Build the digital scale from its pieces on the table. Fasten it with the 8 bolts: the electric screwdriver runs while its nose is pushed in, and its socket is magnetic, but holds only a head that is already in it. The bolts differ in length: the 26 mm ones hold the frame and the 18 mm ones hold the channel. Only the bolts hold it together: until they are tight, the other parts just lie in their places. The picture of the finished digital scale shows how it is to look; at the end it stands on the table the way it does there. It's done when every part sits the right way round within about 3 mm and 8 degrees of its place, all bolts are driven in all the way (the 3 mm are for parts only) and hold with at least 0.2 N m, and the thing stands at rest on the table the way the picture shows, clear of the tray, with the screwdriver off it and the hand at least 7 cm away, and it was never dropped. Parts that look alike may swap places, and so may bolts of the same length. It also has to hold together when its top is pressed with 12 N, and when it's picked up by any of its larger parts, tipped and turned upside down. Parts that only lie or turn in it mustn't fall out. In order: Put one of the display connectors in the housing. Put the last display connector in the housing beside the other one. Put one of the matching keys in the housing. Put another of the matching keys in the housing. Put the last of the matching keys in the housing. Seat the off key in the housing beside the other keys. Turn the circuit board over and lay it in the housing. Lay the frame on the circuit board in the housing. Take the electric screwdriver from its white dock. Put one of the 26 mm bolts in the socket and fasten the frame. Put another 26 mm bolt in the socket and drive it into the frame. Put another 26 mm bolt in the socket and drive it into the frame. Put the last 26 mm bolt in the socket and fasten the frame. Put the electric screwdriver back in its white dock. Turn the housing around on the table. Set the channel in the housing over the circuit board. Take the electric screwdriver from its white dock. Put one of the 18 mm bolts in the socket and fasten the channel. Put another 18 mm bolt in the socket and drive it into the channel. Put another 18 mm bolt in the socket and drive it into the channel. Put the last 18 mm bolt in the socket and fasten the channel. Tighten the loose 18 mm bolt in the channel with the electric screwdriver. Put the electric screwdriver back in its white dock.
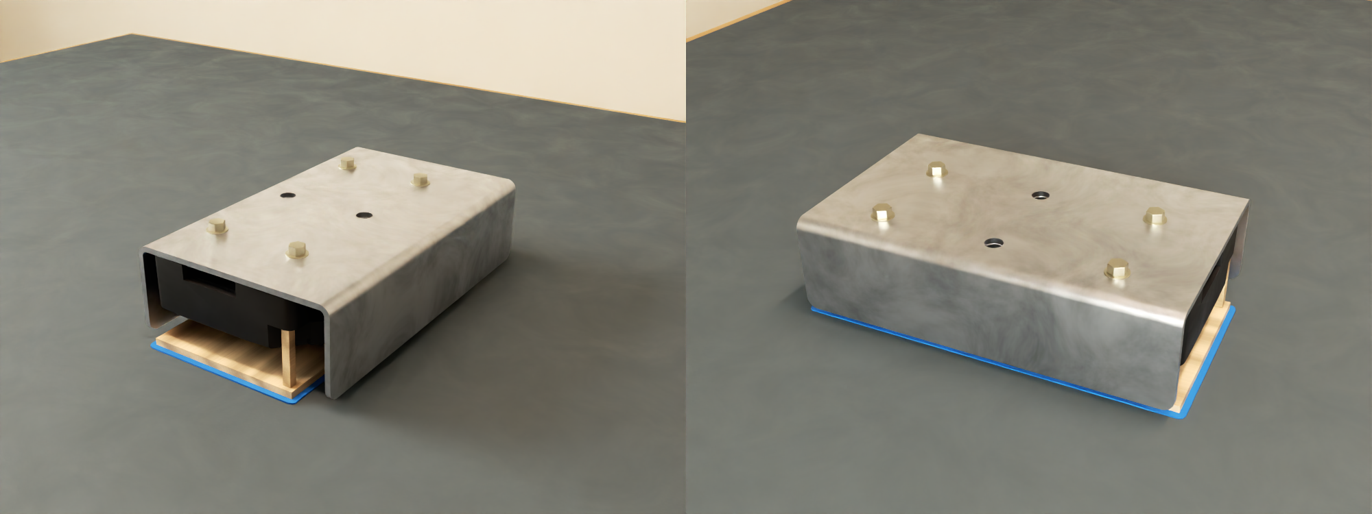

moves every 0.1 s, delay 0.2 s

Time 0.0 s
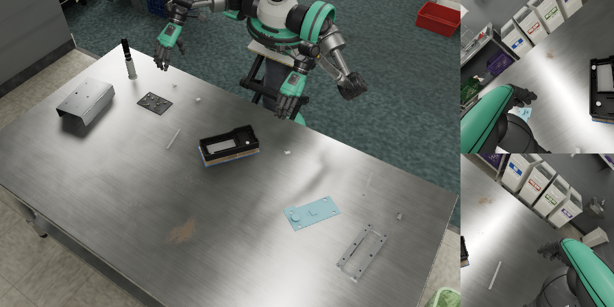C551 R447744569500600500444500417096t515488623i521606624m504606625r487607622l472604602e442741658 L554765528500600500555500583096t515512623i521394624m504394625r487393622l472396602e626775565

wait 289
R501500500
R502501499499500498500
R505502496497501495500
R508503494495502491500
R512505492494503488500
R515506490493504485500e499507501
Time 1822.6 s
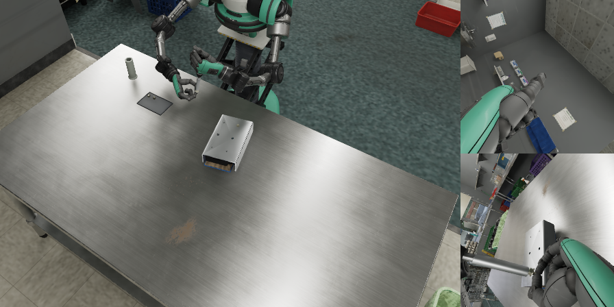C551 R468793577597504477477541412000t519540605i519554606m507545562r490543556l478542551e418791695 L469734578450459576577520561000t567405580i521457577m505459575r489462572l473460572e550802619

R501498501t500512493
R501498503
R501497503 Ll500500498
R502497503499500500500
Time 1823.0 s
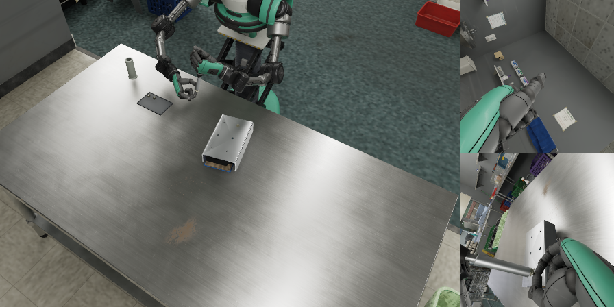C551 R468792577597504477477541412000t519540605i519554606m507545562r490543556l478542551e418791695 L469734578450460576577519561000t567405580i521457577m505459575r489462572l473460572e550802618

R502497502497499500500
R501497501495499501500
R501496499494499501500
R502494498493499501500
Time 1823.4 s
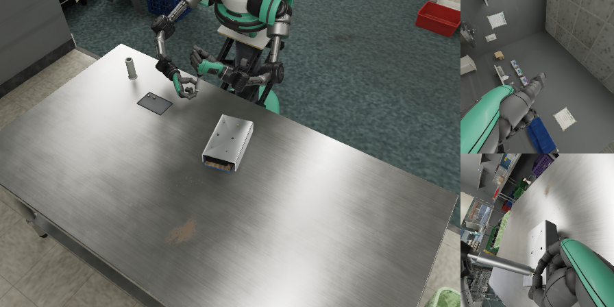C551 R469792578597504477478537410000t518540605i519554607m507545562r490543556l478542551e418792695 L469734578450460576577519561000t567405580i521457577m505459575r489462572l473461572e550802618

R502494498493499501500
R501494498493499501500
R501494499493498502500i503486490
R501494499492498502500
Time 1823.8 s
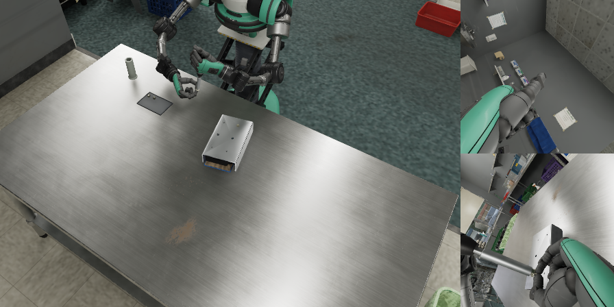C551 R469791577598503479479528406000t516540605i519555607m507545562r490543556l478542551e420794695 L469733578449460576577519561000t567405580i521457577m505459575r489462572l473461572e550801618

R501496498491498501500
R501499498491498501500
R500499498490499502500
R500498499493499502500
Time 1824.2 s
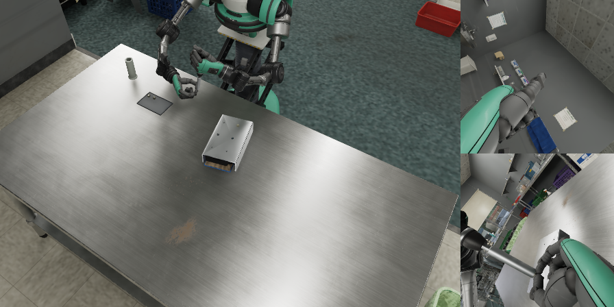C551 R469790576598502481481515403000t517540605i519555607m507545562r490543556l478542551e424797693 L469733578449460576577519561000t567405580i521457577m505459575r489462572l473461572e550801618

R500498499
R501498500501500500500
R501499500503501499500
R500499500503501500500
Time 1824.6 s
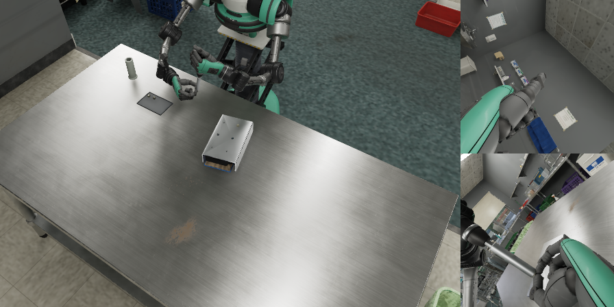C551 R469790576598502482482510402000t517540605i519555607m507545562r490543556l478542551e426798693 L469733578449460577577520561000t567405580i521457577m505459575r489462572l473461572e550801618

hold
hold
hold
hold
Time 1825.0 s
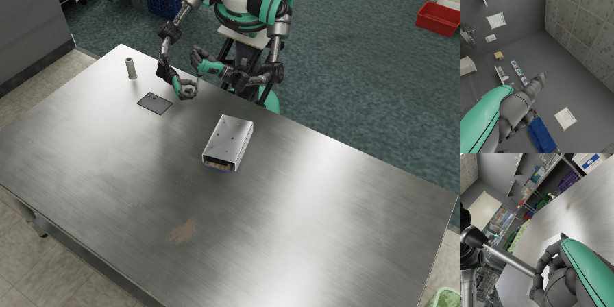C551 R469790576598503481481513403000t517540605i519555607m507545562r490543556l478542551e425798693 L469733578449460577577520561000t567405580i521457577m505459575r489462572l473461572e550801618

hold
hold
hold
hold
hold
hold
hold
hold
Rt503512493
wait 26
R501499501t502508496i502491494
R500500501t500501499i500498499
R496500501t499499500i499501500
R489499502t499498500i498502500
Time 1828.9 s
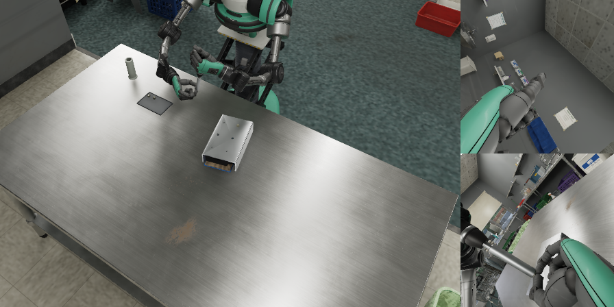C551 R469791576598503481481513403000t518540605i522555607m507545562r490543556l478542551e425798693 L469733578449460577577520561000t567405580i521457577m505459575r489462572l473461572e550801618

R482499503500500502500t500498500
R477498502500502506500t500497500i499503500
R479499498500505512500t500495500i499506500m500499505r500499502l500500502
R488498490500508519500t500495501m500498507r500498506l501498505e483479500 Lr499499496
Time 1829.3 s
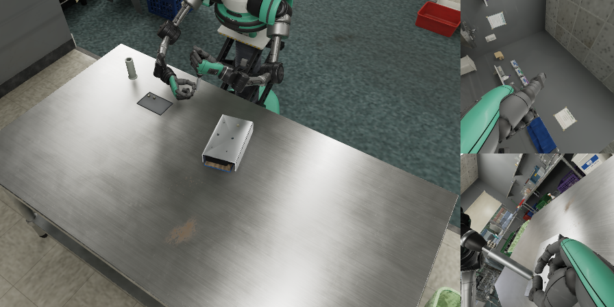C551 R463790576598505481480512403000t517537605i520557607m507545562r490543556l478542551e423796694 L469734578450460576577519561000t567405580i521457577m505459575r489462572l473461572e550802619

R496496484500510524500i499503500m499499508r500499504l501497505 L501499497500498500500
R499496483499511526500t500498501m499500506l501498505 L501502489499495499500
R500496484499511524500m500500504r500498504l500500503 L501506479498490497500
R500497487500509520500l500500502 L502510469497485495500
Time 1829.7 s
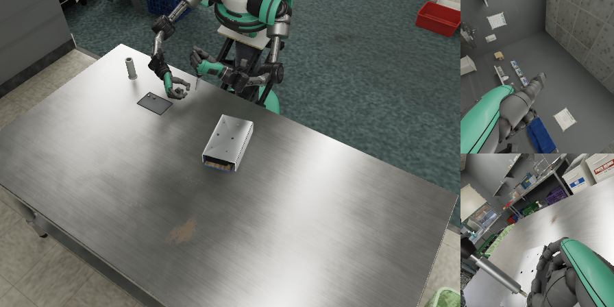C551 R458790571589533469466504406005t517532606i518562607m506543570r490541561l479540556e416785692 L469734576448460575576519563000t567405580i521457577m505459575r488462572l473461572e550802618

R501498489500507516500m500500502l500500502 L502512462497482494500
R501499489500507514500r500500502 L501513459496480494500
R501499489500508513500 L501513458496480494500
R501499489500508513500r500501501 L501513459497480494500
